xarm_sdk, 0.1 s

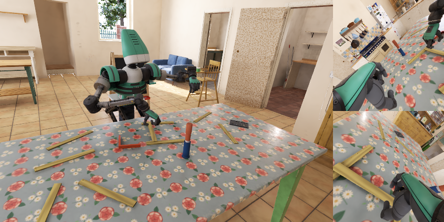R 540 -132 831, -5 -8 -100, 48 87 -9, 24, tips 16 20 106, 16 75 108, 6 43 74, -10 40 66, -21 39 60. L 550 241 1007, 21 -15 -97, -79 55 -26, 24, tips 17 -19 106, 17 -74 107, 6 -43 74, -10 -40 66, -21 -39 59. Base. Camera 1452 -831 1424, -68 62 -38, 65 76 6
right.set_servo_cartesian([539.9, -131.8, 831.3, -174.7, -0.1, 151.5])
right.set_gripper_position(214)
right.move_thumb(16.0, 19.7, 106.3)
right.move_index(16.3, 74.7, 107.5)
right.move_middle(5.9, 43.2, 74.1)
right.move_ring(-9.7, 40.0, 65.9)
right.move_little(-21.4, 38.8, 59.7)
left.set_servo_cartesian([549.9, 241.0, 1007.5, -165.1, 0.1, -124.7])
left.set_gripper_position(216)
left.move_thumb(16.8, -19.3, 106.2)
left.move_index(16.7, -74.2, 107.4)
left.move_middle(6.2, -43.1, 74.2)
left.move_ring(-9.7, -39.7, 66.4)
left.move_little(-21.5, -39.0, 59.1)
base.move(0.0, 0.0, 0.0)

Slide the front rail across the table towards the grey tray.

right.set_servo_cartesian([540.0, -126.7, 824.5, -173.9, 0.0, 152.3])
right.move_thumb(15.9, 19.5, 106.4)
right.move_index(15.8, 74.3, 108.0)
right.move_middle(5.9, 43.2, 74.2)
right.move_ring(-9.8, 40.1, 65.5)
right.move_little(-21.0, 38.8, 59.5)
left.set_servo_cartesian([549.7, 241.0, 1007.6, -165.1, 0.0, -124.7])
left.set_gripper_position(213)
left.move_thumb(16.7, -18.8, 107.0)
left.move_index(16.5, -73.7, 107.5)
left.move_middle(6.2, -43.1, 74.3)
left.move_ring(-9.7, -39.7, 66.6)
left.move_little(-21.2, -39.1, 58.9)
base.move(-0.1, 0.2, 0.0)
